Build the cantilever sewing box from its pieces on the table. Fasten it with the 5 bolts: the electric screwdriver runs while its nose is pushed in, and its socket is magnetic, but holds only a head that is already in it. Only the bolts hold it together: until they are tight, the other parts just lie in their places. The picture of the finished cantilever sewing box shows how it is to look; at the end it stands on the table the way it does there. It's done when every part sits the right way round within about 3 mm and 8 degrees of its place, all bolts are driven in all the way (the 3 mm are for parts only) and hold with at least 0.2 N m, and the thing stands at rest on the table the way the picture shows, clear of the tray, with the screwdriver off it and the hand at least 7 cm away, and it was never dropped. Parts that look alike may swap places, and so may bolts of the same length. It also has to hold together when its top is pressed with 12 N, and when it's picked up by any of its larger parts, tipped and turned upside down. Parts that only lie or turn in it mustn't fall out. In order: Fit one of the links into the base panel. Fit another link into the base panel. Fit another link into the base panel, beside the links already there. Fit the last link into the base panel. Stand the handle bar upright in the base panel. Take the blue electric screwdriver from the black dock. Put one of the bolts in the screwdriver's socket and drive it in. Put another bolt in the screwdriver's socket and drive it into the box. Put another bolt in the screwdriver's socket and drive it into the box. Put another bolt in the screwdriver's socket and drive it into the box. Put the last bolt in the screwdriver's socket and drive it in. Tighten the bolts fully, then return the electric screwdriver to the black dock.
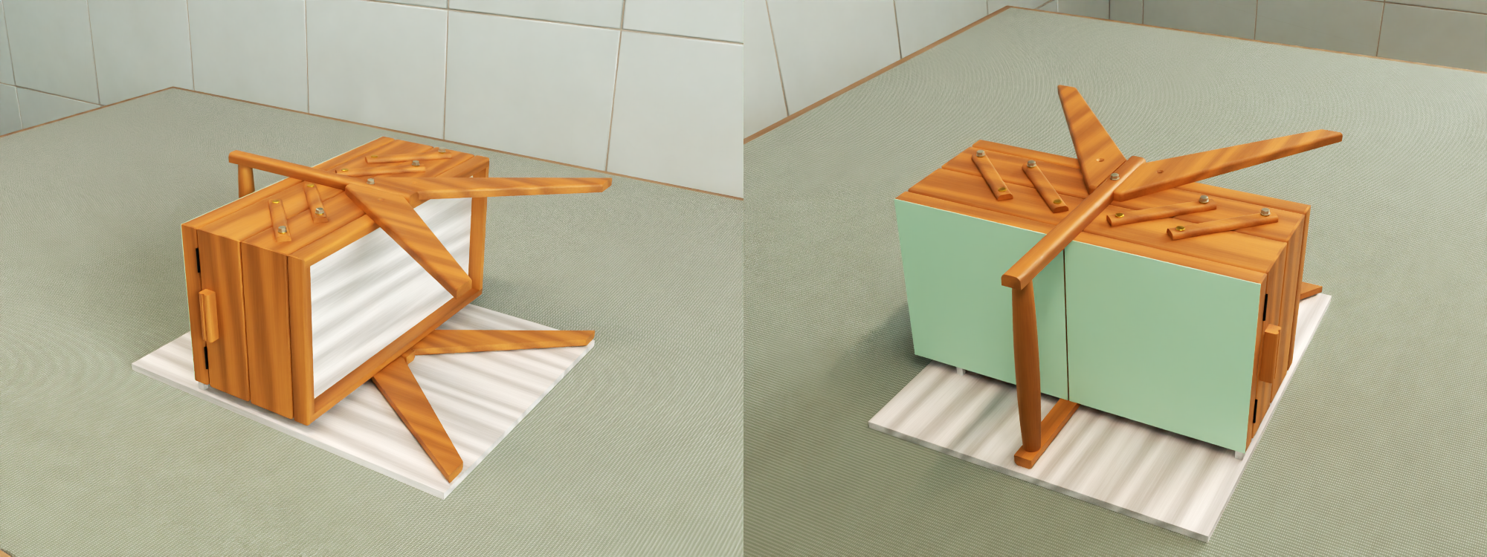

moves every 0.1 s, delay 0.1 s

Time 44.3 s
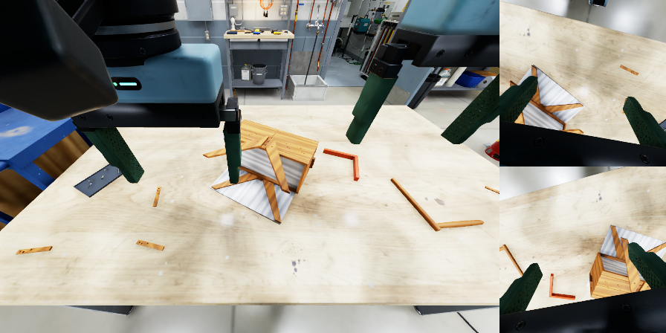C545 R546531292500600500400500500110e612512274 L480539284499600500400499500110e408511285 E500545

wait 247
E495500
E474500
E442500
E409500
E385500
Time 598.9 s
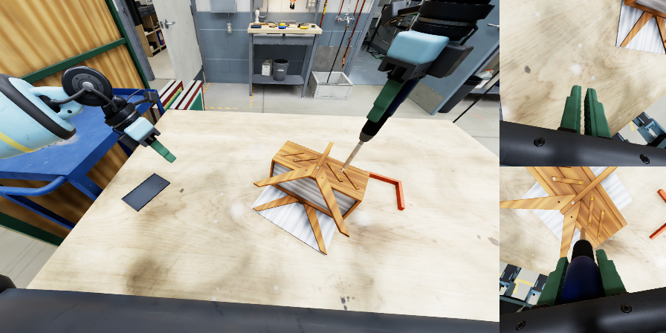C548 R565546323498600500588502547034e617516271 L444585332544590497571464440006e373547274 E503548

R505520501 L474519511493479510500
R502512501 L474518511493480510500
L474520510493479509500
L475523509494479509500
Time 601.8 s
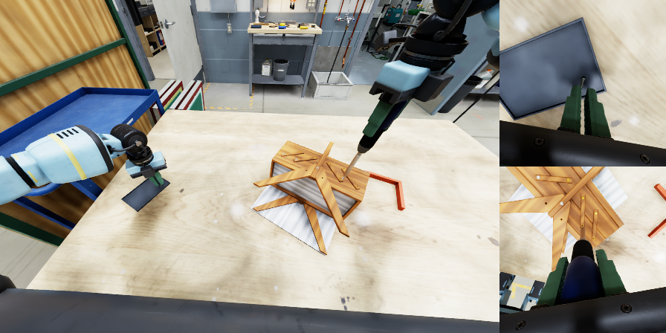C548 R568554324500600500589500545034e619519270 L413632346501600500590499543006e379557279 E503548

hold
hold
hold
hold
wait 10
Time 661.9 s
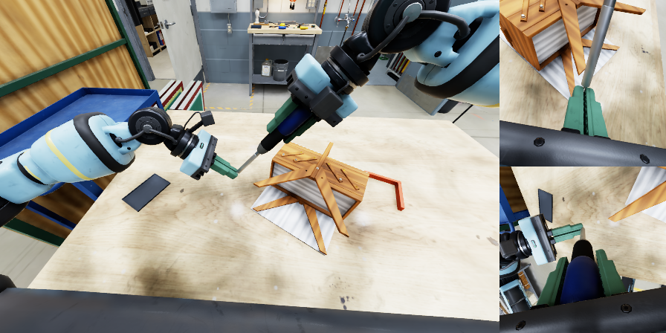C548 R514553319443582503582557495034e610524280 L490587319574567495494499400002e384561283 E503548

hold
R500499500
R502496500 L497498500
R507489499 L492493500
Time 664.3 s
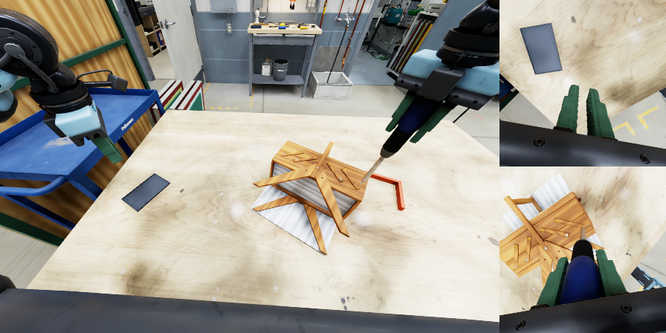C548 R576552317501600499560499420034e625514261 L422569317501600499560498420012e368536267 E503548

hold
hold
hold
hold
hold
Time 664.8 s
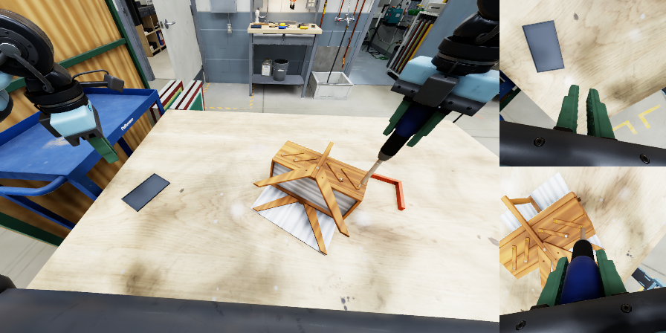C548 R576554317501600499560499420034e625514261 L420569317501600499560499420012e367536266 E503548

hold
hold
hold
hold
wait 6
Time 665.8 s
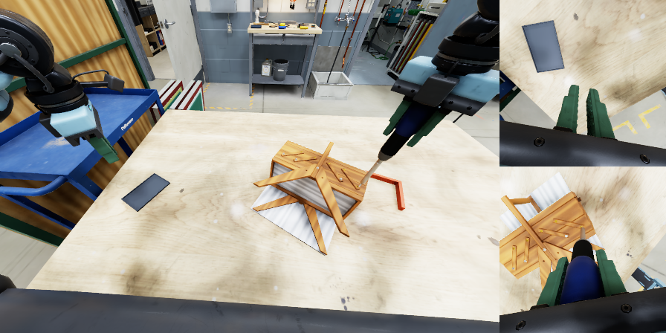C548 R576554317501600499560499420034e625514261 L420569318501600499560499420012e367536266 E503548

hold
hold
hold
hold
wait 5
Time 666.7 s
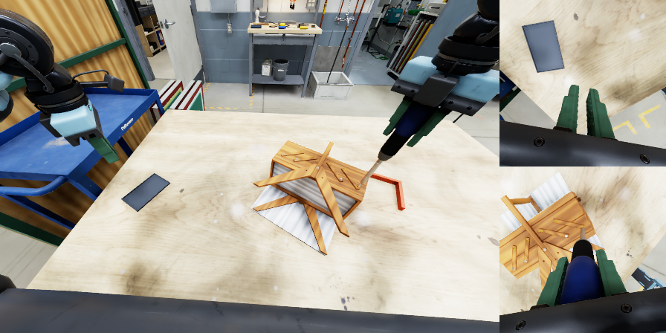C548 R576554317501600499560499420034e625514261 L420569318501600499560499420012e367536266 E503548

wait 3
R500500500
R500500501
R500500502
R499501502
R499501502
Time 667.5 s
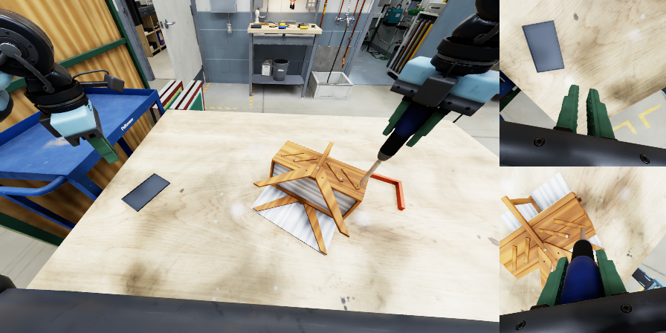C548 R576554317501600499560499420034e625515261 L420569318501600499560499420012e367536266 E503548

R500501502
R500501501
hold
R500500500
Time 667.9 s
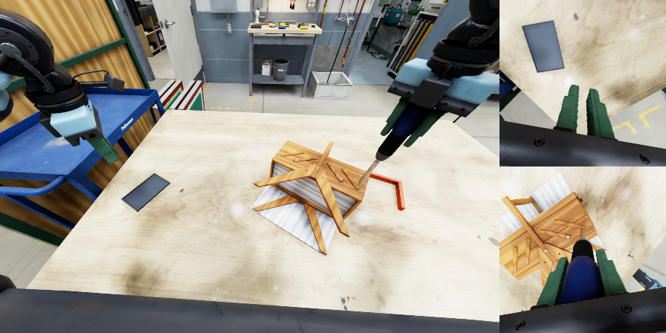C548 R576555318501600499560499420034e625515262 L420569318501600499560499420012e367536266 E503548

R501500500
R501501500
hold
R500500500501501500500
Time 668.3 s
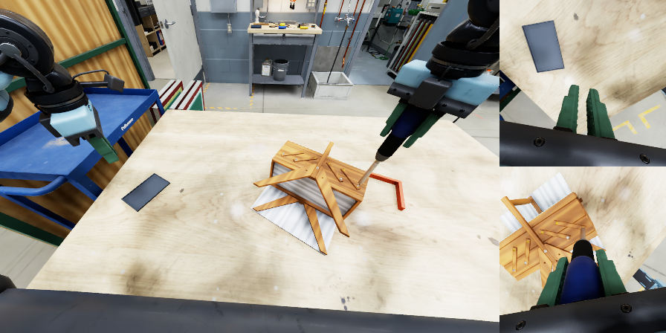C548 R576556318501600499560499420034e625515262 L420569318501600499560499420012e367536266 E503548

R499501500
R499502499
R499502499
R500502500
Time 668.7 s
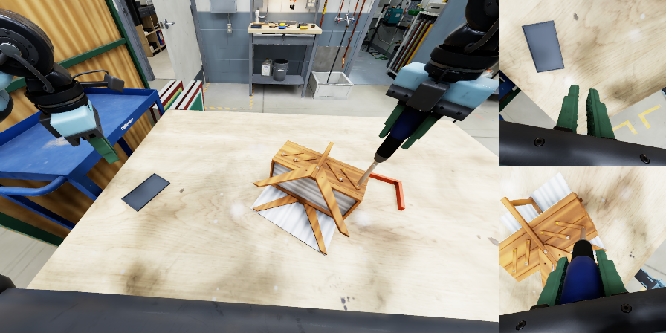C548 R576556318501600500560499420034e625516262 L420569318501600499560499420012e367536266 E503548

hold
R500500501
hold
R499500500
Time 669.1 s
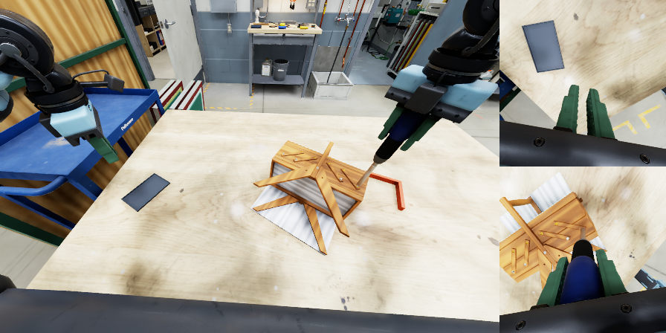C548 R576557318501600499560499420034e625516262 L420569318501600499560499420012e367536266 E503548

R499501500
R499501500
R500499500
hold
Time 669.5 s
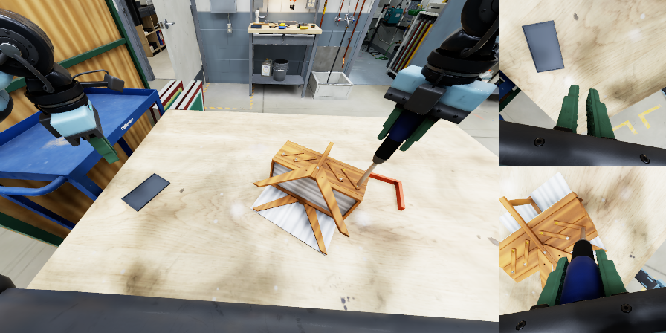C548 R576557318501600500560499420034e625516262 L420569318501600499560499420012e367536266 E503548

hold
hold
hold
hold
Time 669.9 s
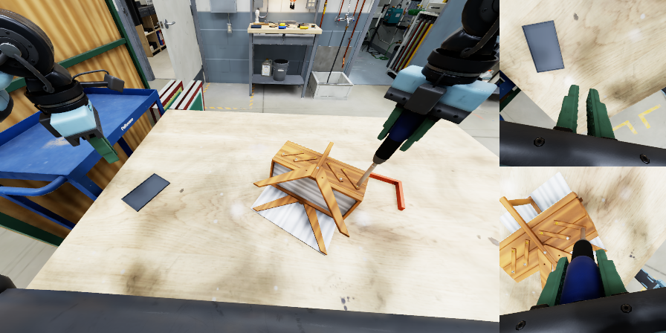C548 R576557318501600500560499420034e625516262 L420569318501600499560499420012e367536266 E503548

hold
hold
hold
hold
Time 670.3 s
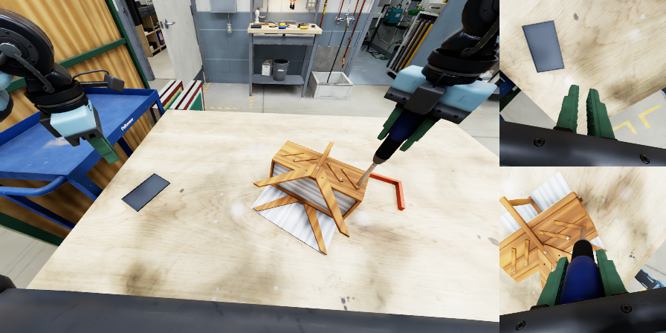C548 R576557318501600500560499420034e625516262 L420569318501600499560499420012e367536266 E503548

hold
hold
hold
hold
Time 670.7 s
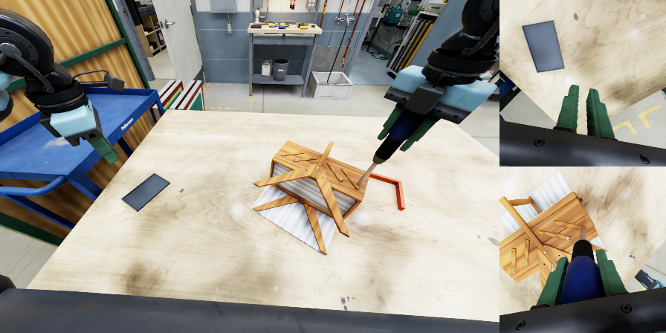C548 R576557318501600500560499420034e625516262 L420569318501600499560499420012e367536266 E503548

hold
hold
hold
hold
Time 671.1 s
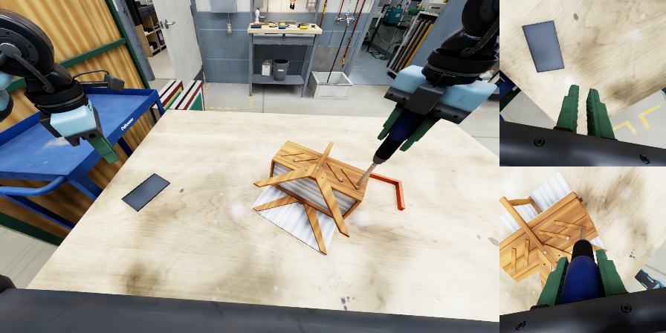C548 R576557318501600500560499420034e625516262 L420569318501600499560499420012e367536266 E503548

hold
hold
R499500500
R500501500
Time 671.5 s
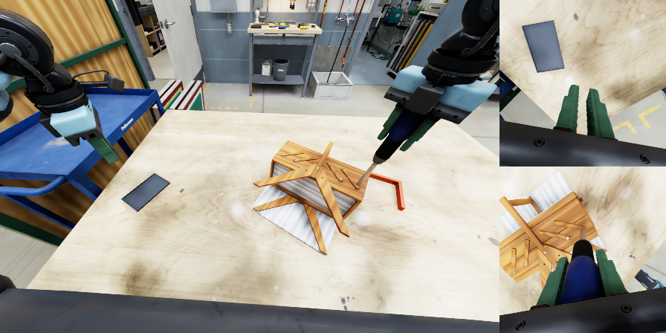C548 R576557318501600500560499420034e625516262 L420569318501600499560499420012e367536266 E503548

hold
R501502501
R500502501
R499502501
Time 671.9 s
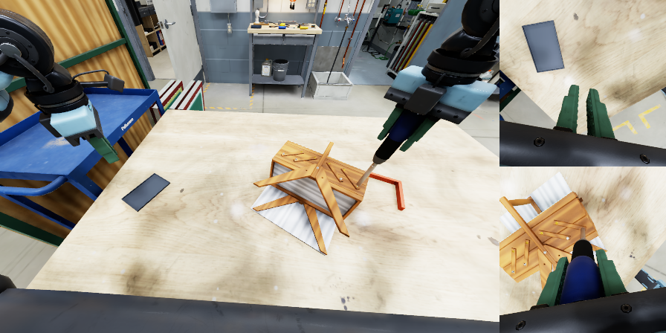C548 R576558318501600500560499420034e625516262 L420569318501600499560499420012e367536266 E503548

R499502500
R500502499
hold
R501503500
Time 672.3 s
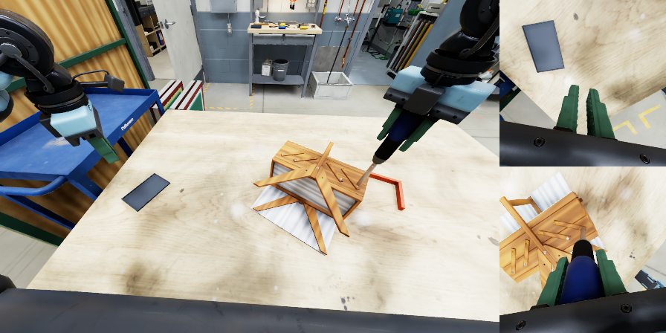C548 R576558318501600500560499420034e625516262 L420569318501600499560499420012e367536266 E503548

R500504501
R500505501
R500506501
R501506501
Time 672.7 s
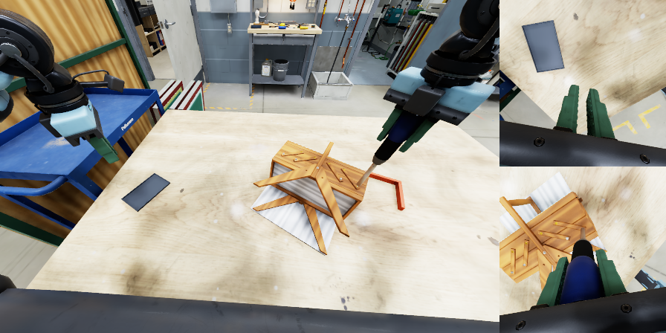C548 R576558318501600500560499420034e625516262 L420569318501600499560499420012e367536266 E503548

hold
R501505501
hold
hold
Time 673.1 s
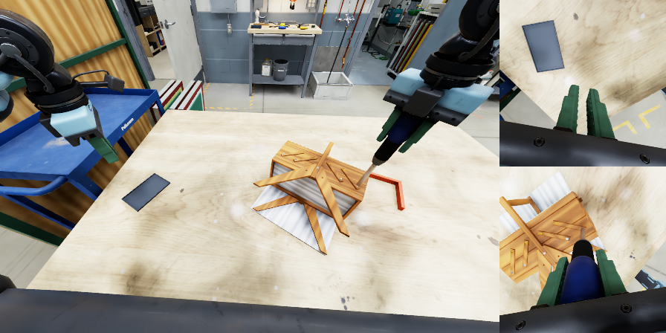C548 R576559318501600500560499420034e626517262 L420569318501600499560499420012e367536266 E503548

hold
hold
R500505501
hold
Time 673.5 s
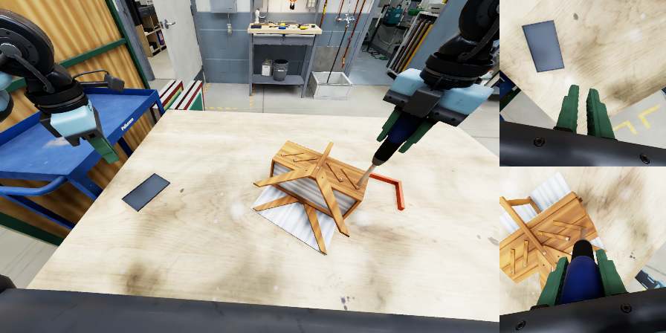C548 R576559318501600500560499420034e626517262 L420569318501600499560499420012e367536266 E503548

hold
hold
R500505501
hold
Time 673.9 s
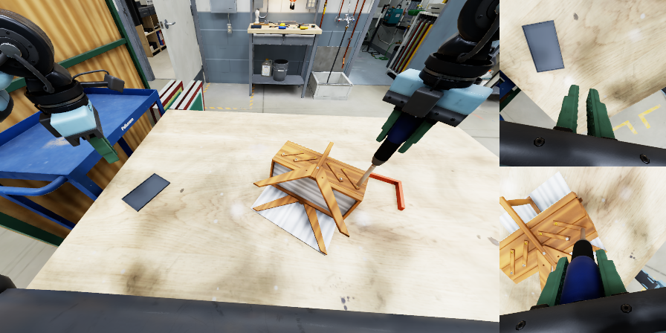C548 R576559318501600500560499420034e626517262 L420569318501600499560499420012e367536266 E503548

R500505500
hold
R501505501
R501505502
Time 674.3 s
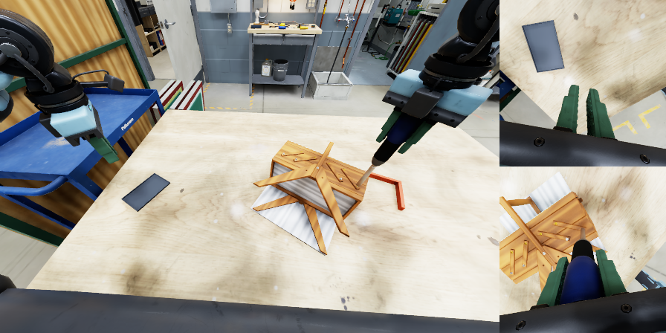C548 R576559318501600500560499420034e626517262 L420569318501600499560499420012e367536266 E503548

hold
hold
hold
hold
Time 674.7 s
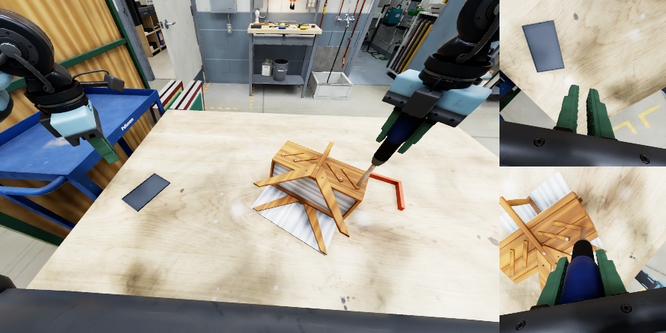C548 R576559318501600499560499420034e626517262 L420569318501600499560499420012e367536266 E503548

hold
hold
hold
hold
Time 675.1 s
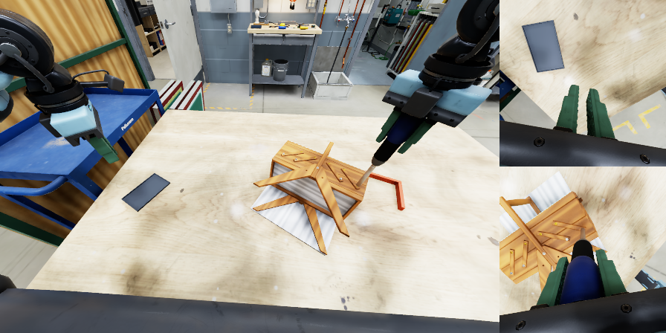C548 R576559318501600499560499420034e626517262 L420569318501600499560499420012e367536266 E503548

hold
hold
hold
hold
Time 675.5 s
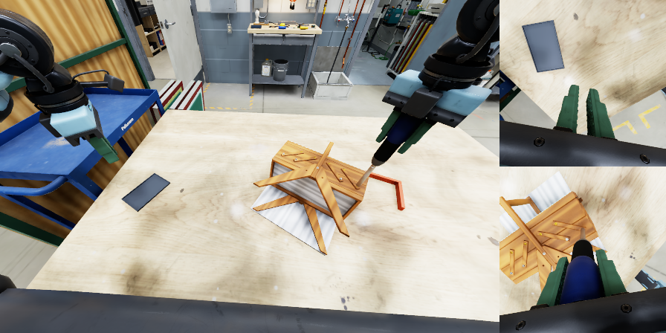C548 R576559318501600499560499420034e626517262 L420569318501600499560499420012e367536266 E503548

hold
hold
hold
hold
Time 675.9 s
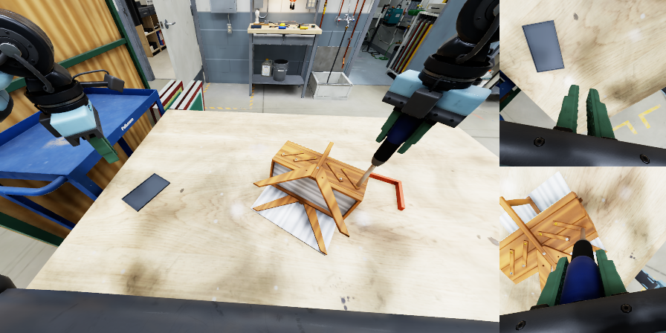C548 R576559318501600499560499420034e626517262 L420569318501600499560499420012e367536266 E503548

hold
hold
hold
hold
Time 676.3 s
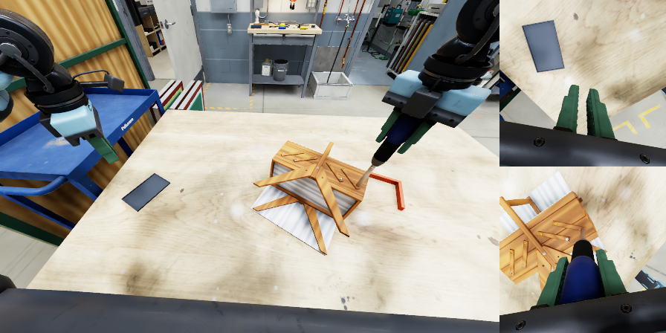C548 R576559318501600499560499420034e626517262 L420569318501600499560499420012e367536266 E503548

hold
hold
hold
hold
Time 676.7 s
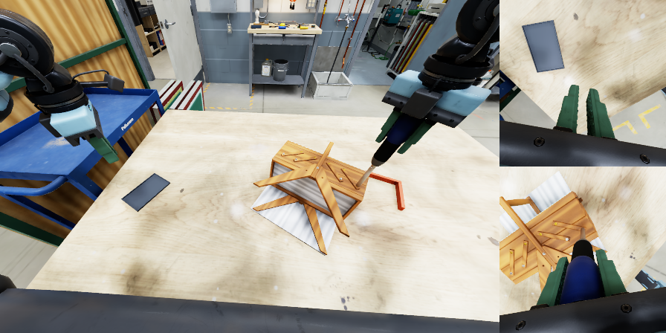C548 R576559318501600499560499420034e626517262 L420569318501600499560499420012e367536266 E503548

hold
hold
hold
hold
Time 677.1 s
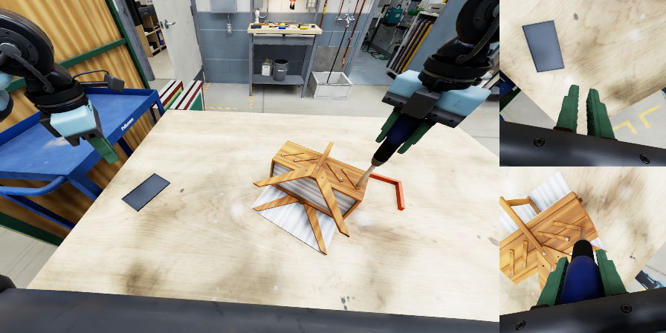C548 R576559318501600499560499420034e626517262 L420569318501600499560499420012e367536266 E503548

R500504501
R500505501
R500506501
hold
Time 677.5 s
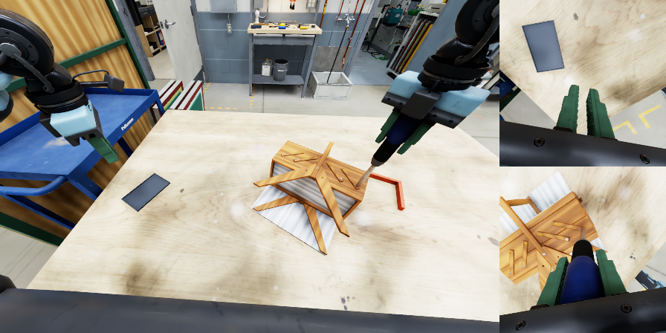C548 R576560318501600499560499420034e626517262 L420569318501600499560499420012e367536266 E503548

hold
hold
hold
hold
